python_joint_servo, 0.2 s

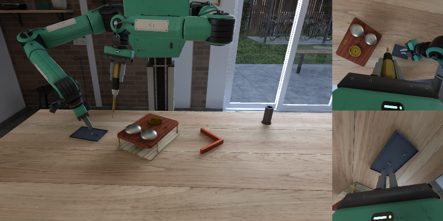R joints 60 62 -91 107 -93 67 -80, 449 -297 56, -19 24 -95, -84 -53 3, 9. L joints 86 3 -89 108 73 -85 99, 440 -149 281, 19 -16 -97, -12 -98 14, 28. Torso joints 700. Base. Camera 1284 92 537, -90 -4 -43, -4 100 -1
right.servo_j([1.052, 1.080, -1.586, 1.871, -1.631, 1.163, -1.393])
right.gripper.move(0.009)
left.servo_j([1.502, 0.050, -1.551, 1.877, 1.279, -1.490, 1.728])
left.gripper.move(0.028)
torso.move(0.700)
base.move(0.000, 0.000, 0.000)

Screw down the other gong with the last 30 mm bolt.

right.servo_j([1.060, 1.058, -1.615, 1.950, -1.847, 1.170, -1.154])
right.gripper.move(0.010)
left.servo_j([1.520, 0.098, -1.510, 1.784, 1.423, -1.564, 1.646])
left.gripper.move(0.000)
